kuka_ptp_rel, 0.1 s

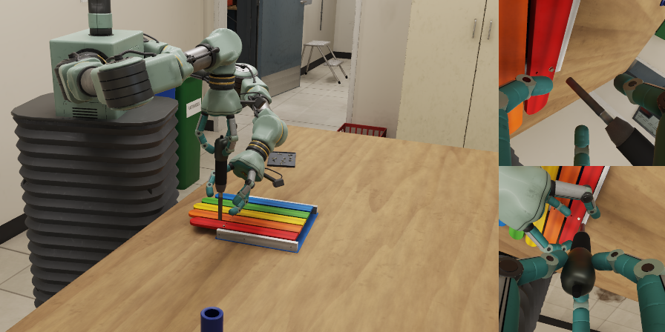R joints 105 57 -90 120 -118 120 -48, 410 -276 994, 0 -1 -100, -33 -94 1, 28, tips 0 -25 145, 17 10 143, -19 10 143. L joints 82 -5 -106 65 -50 53 -31, 422 -260 852, -38 -71 -59, 63 -67 40, 73, tips 0 47 147, 37 -21 144, -38 -22 145. Torso joints 312. Base. Camera 621 -1565 1421, -10 94 -34, 99 12 2

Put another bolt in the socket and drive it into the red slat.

R: GRIP(13.3)
L: PTP_REL {A1 0.13, A2 0.72, A3 0.09, A4 0.28, A5 -0.03, A6 0.47, A7 -0.45}
L: GRIP(57.0)
L: SET_thumb({thumb_x 0.0, thumb_y -5.2, thumb_z -5.5})
L: SET_index({index_x -0.3, index_y 0.2, index_z -1.0})
L: SET_middle({middle_x 0.2, middle_y 0.5, middle_z -1.1})
